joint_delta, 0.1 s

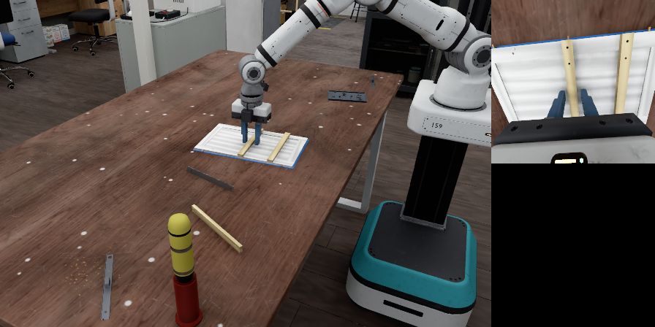R joints 57 57 75 -1 49 119, 420 -550 19, 0 0 -100, -8 100 0, 30. Torso joints 463. Base. Camera 1450 -61 603, -77 -38 -51, -44 90 0

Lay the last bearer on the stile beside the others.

R500500500500500501504
